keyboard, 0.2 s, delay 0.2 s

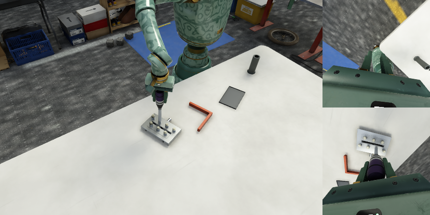R -4 726 711, 0 100 1, -98 0 20, 37. L 785 644 1426, 0 100 0, -41 0 -91, 24. Base. Camera 911, 0 74 67, 100 0 0

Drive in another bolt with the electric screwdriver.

R> a3 r13 s1 x10
